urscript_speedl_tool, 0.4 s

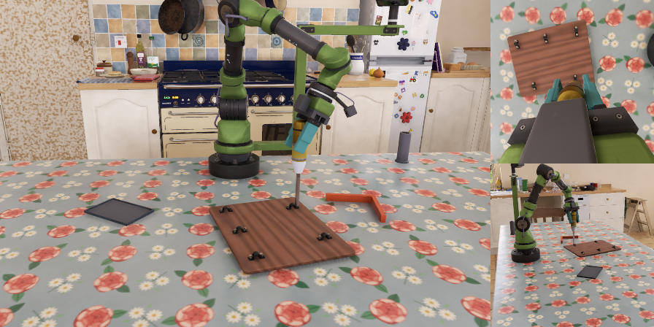R 125 255 942, -43 89 -14, -31 0 95, 41. Camera 433, 0 31 95, 100 -1 0

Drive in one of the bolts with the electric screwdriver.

speedl(in_tool([-0.003, 0.000, 0.006, 0.00, 0.00, 0.00]), a=5)
rq_move(170)
